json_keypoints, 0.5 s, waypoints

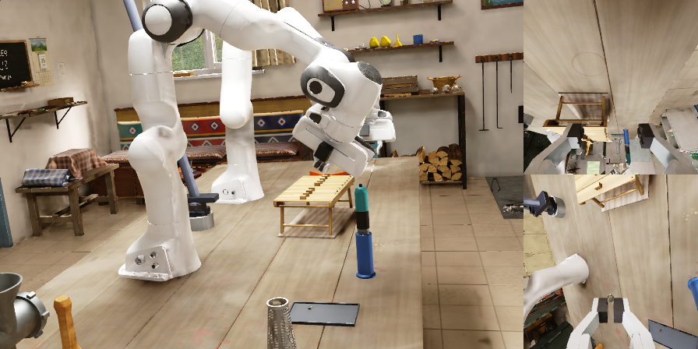R 474 -317 261, -50 29 -81, 81 -16 -56, 6. L 531 337 164, -5 -42 -91, 99 -11 0, 60. Camera 720 -1784 579, -26 94 -22, 97 24 -9
{"right": {"points": [534.0, -351.9, 358.6, 463.0, -314.6, 268.5, 484.2, -318.8, 253.8]}, "left": {"points": [536.5, 386.9, 273.2, 570.8, 332.6, 164.2, 491.1, 341.4, 164.2]}}

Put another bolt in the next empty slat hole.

{"right": {"points": [542.6, -259.4, 349.4, 471.5, -238.6, 254.5, 488.0, -229.8, 246.3]}, "left": {"points": [536.5, 386.8, 273.3, 570.8, 332.5, 164.3, 491.2, 341.3, 164.3]}}
